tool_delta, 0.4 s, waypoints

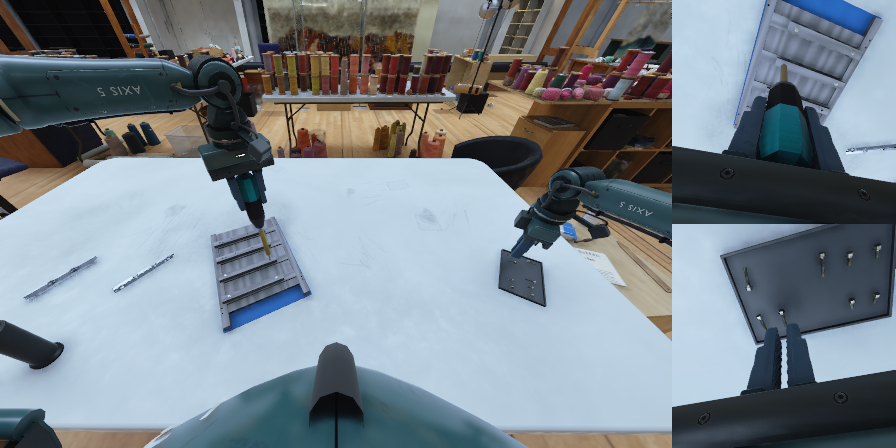R 476 446 389, 0 100 1, -53 1 -85, 7. L -174 273 376, 0 100 0, -83 0 -56, 33. Base. Head 0 42. Camera 491, 0 67 74, 100 0 0

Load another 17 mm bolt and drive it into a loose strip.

R500500511500500500501 L500500501500500499467 B500500500
